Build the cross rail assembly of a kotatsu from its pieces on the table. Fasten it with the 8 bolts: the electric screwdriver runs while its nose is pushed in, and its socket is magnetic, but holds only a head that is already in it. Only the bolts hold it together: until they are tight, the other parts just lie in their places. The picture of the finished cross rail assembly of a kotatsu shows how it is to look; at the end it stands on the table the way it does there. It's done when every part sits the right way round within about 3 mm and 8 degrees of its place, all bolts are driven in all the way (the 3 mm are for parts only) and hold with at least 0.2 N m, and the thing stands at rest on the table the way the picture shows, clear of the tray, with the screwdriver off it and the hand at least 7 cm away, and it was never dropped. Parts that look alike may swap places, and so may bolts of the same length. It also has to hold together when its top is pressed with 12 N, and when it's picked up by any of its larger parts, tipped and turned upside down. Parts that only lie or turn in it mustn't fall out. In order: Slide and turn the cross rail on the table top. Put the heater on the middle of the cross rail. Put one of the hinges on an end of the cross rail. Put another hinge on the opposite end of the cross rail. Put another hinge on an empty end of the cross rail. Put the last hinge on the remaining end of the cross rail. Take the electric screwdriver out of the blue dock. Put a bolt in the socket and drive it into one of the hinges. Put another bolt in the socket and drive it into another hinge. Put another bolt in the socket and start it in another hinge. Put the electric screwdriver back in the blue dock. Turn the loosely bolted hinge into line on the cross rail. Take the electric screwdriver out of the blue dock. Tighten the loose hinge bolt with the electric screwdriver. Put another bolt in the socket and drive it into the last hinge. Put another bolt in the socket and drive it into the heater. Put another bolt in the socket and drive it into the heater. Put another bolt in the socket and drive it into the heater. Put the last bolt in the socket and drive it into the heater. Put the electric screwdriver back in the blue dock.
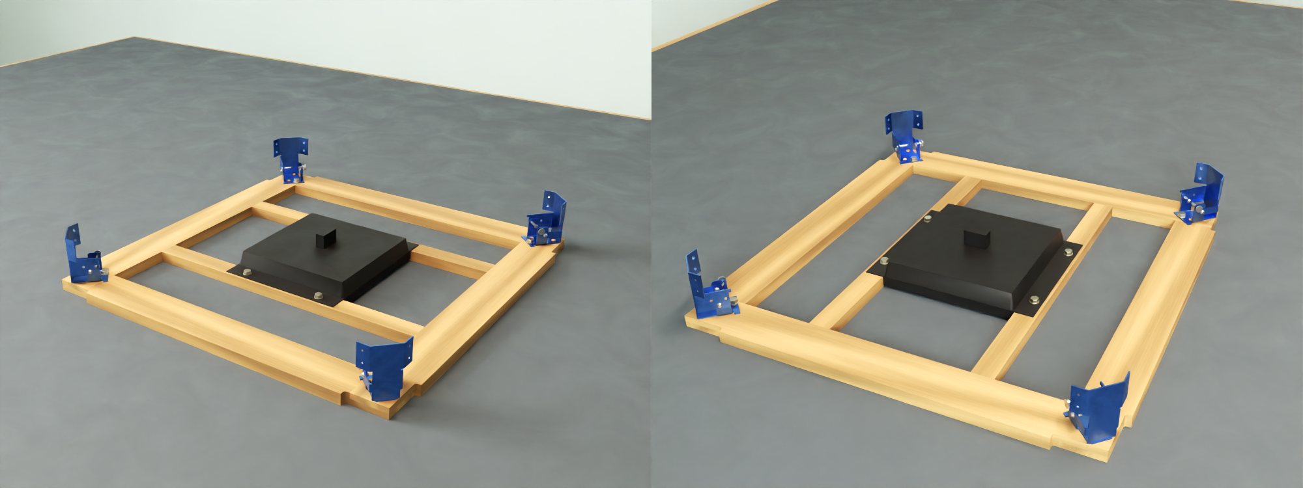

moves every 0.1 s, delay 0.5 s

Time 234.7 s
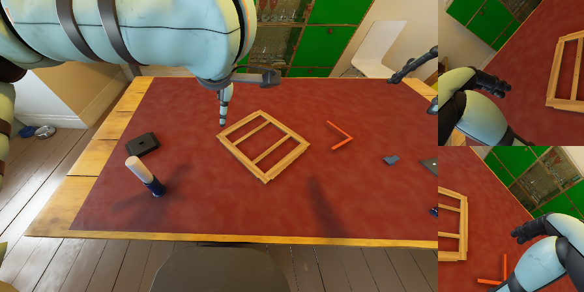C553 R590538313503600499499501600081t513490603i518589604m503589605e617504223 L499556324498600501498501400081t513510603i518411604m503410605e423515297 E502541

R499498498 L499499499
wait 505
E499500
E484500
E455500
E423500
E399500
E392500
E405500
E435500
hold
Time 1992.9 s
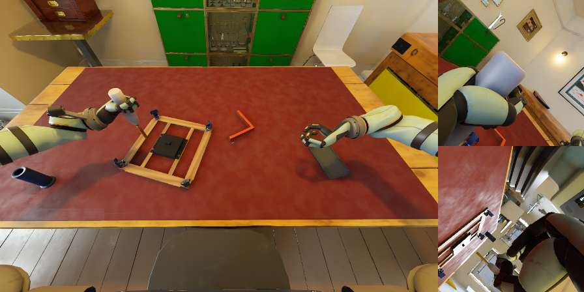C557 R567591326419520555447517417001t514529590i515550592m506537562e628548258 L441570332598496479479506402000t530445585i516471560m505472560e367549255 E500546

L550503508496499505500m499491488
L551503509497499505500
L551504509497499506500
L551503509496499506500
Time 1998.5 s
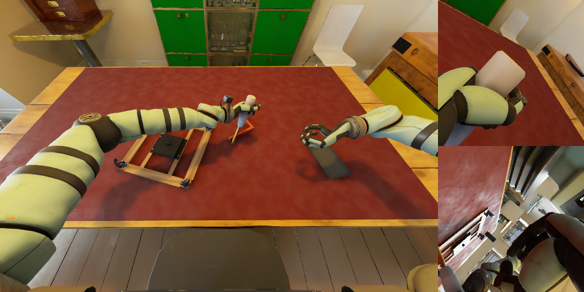C557 R567591325419520555447517417001t514529590i515550592m506537562e627548257 L533595352596515478482476404000t530445586i517471560m504472560e426567301 E500546

hold
Lm500491488
hold
Li501492485
Lt498496496m501491488
hold
hold
Lt498496498
Li502492485
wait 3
Lt498496498
hold
hold
Lm500491488
hold
L499499498
hold
L500500499
L500500499
hold
L499499499
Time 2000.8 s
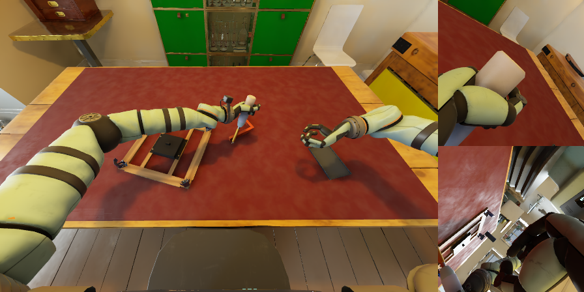C557 R567591325419520555447517417001t514529590i515550592m506537562e627548257 L533595352596515478482476404000t530445585i516471560m505472560e426567301 E500546

Lm499491488
L500499499
hold
L499499499t498497498
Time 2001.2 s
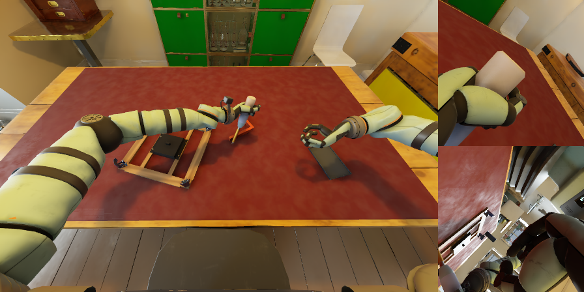C557 R567591325419520555447517417001t514529590i515550592m506537562e627548257 L534596352596515478482476404000t530445585i516471560m505472560e426567301 E500546

L498500498
Lm500491488
hold
L499498499m501491488
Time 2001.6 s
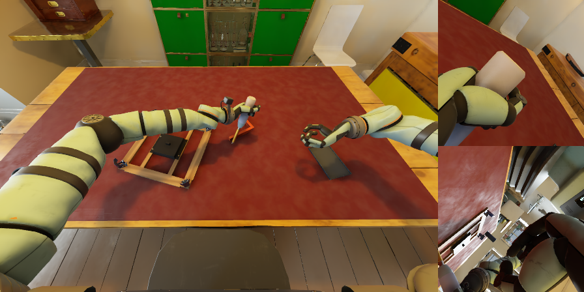C557 R567591325419520555447517417001t514529590i515550592m506537562e627548257 L534596352596515478482476405000t530445585i516471560m504472560e427568301 E500546

hold
L499498498
L498498498t499496498
L498498498
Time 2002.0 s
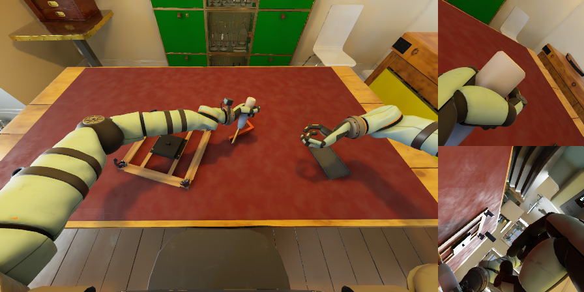C557 R567591325419520555447517417001t514529590i515550592m506537562e627548257 L534597352596515478482476404000t530445585i516471560m504472560e427568300 E500546

hold
L498498498
L498498497
L498498496
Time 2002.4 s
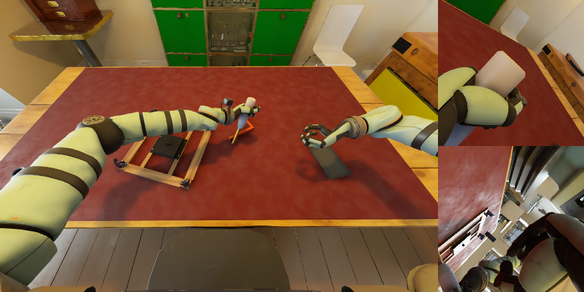C557 R567591325419520555447517417001t514529590i515550592m506537562e627548257 L534597352596515478482477404000t530445585i516471560m505472560e426568300 E500546

L497498496
L496499496
L496499496
L496499496
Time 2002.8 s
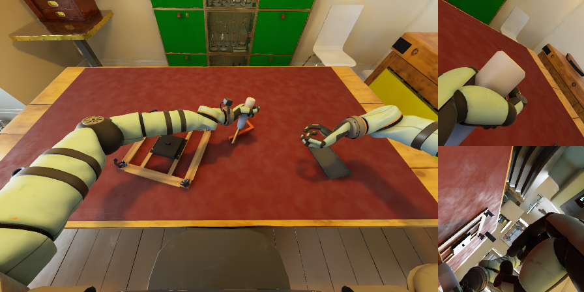C557 R567591325419520555447517417001t514529590i515550592m506537562e627548257 L533597352596515478482477404000t530445585i516471560m505472560e426568300 E500546

L496499496
L495499496
L495499496
L495499496
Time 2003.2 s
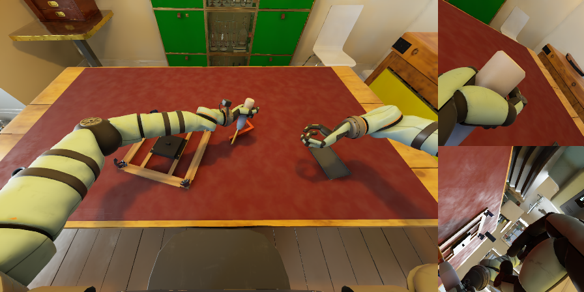C557 R567591325419520555447517417001t514529590i515550592m506537562e627548257 L532597351596515478482477404000t530445585i516471560m505472560e425569300 E500546

L496499496
L496499496m499491488
L496498496
L496498496
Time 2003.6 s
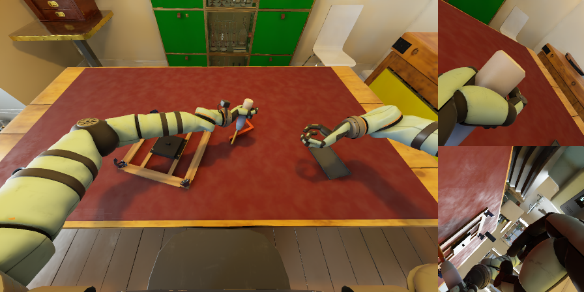C557 R567591326419520555447517417001t514529590i515550592m506537562e627548257 L531597350596516478482477404000t530445586i516471560m505471560e423569299 E500546

L497498496m500491488
L497498497
L497498496
L497498496
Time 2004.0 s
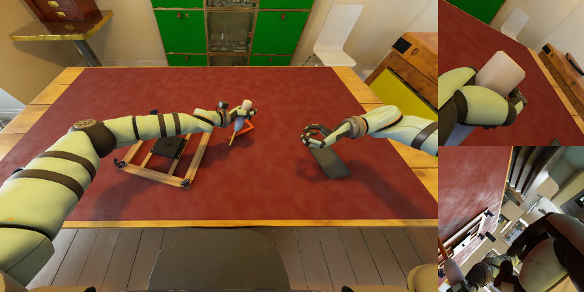C557 R567591325419520555447517417001t514529590i515550592m506537562e627548257 L530597348596515478482477404000t530445585i516471560m504472560e421570299 E500546

L497499496
L497498496
L497497497
L497494498
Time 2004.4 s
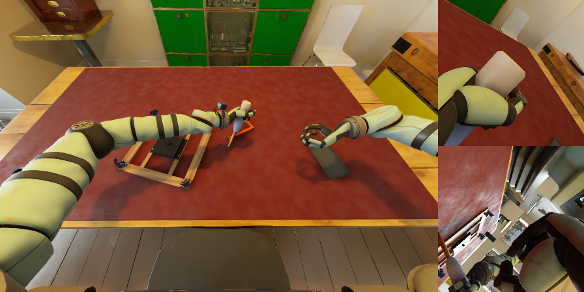C557 R567591325419520555447517417001t514529590i515550592m506537562e627548257 L529597347596516478482477404000t530445585i516471560m504472560e420571298 E500546

L498493498
L499492498t498495497
L500489499m501491487
L500485500
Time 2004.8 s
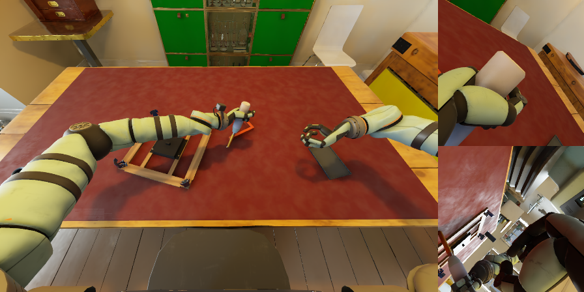C557 R567591325419520555447517417001t514529590i515550592m506537562e627548257 L528597346596516478482477404000t530445585i516471560m504472560e419571298 E500546

L501477501
L500470501
L496468499501500500500
L489470497502499499500
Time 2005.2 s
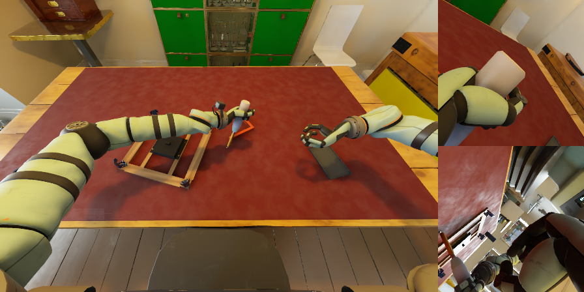C557 R567591325419520555447517417001t514529590i515550592m506537562e627548257 L528594346596515478482476404000t530445585i516471560m504472560e418569298 E500546

L472477492504498497500
L457485487506497495500
L451488485507496494500m500491488
L451488484507496494500
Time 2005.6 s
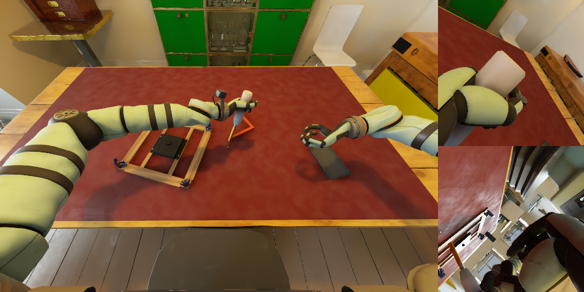C557 R567591325419520555447517417001t514529590i515550592m506537562e627548257 L528583347596515478482477404000t530445585i516471560m505472560e416561300 E500546

L453489484507497494500
L453489485507497494500t498496498
L452489485507497494500
L452490485507497494500
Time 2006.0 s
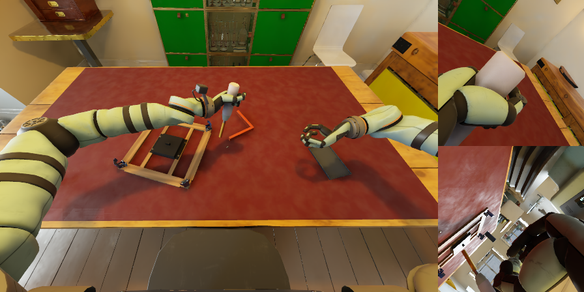C557 R567591325419520555447517417001t514529590i515550592m506537562e627548257 L512575343598511485486486402000t530445585i516471560m505472560e400567291 E500546

L456491486506497494500m499491488
L463492487506497495500
L474494490504498496500
L484496494502500497500
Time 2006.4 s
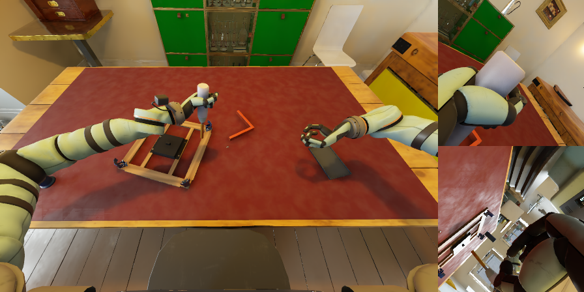C557 R567591326419520555447517417001t514529590i515550592m506537562e627548257 L491570336600504491492497400000t530445585i516471560m505472560e384573275 E500546

L493497497
Lm500491488
hold
hold
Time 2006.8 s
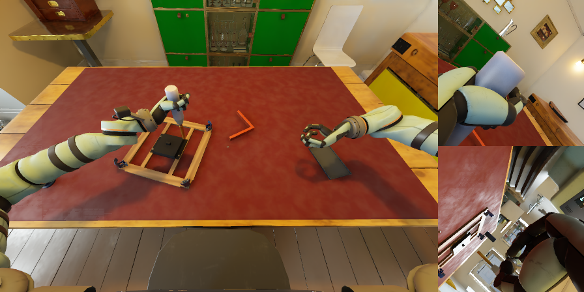C557 R567591326419520555447517417001t514529590i515550592m506537562e628548258 L475567331600498496497505400000t530445586i516471560m504472560e376576261 E500546

hold
Lm501491488
hold
hold
hold
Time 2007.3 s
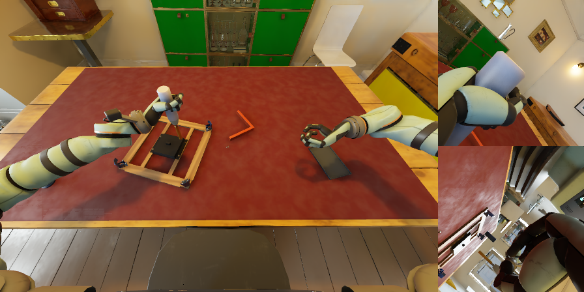C557 R567591326419520555447517417001t514529590i515550592m506537562e627548258 L473567331600496496496506400000t530445586i516471560m505472560e375575259 E500546

hold
hold
hold
hold
Lm500491488
hold
hold
hold
hold
hold
Lm499491488
hold
hold
hold
hold
hold
Lm500491488
hold
hold
Lm501491488
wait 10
Lm500490488
hold
hold
hold
hold
hold
Lm499490488
hold
hold
hold
hold
hold
hold
hold
